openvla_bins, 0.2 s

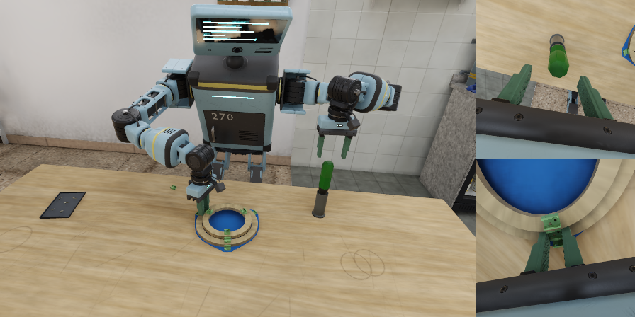R -120 177 991, -1 87 50, -46 44 -77, 19. L 300 -15 915, -2 88 47, -100 -5 4, 66. Base. Camera 656, 2 -88 -47

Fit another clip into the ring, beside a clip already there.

127 129 128 128 128 128 0 128 128 128 128 128 128 154 128 128 128
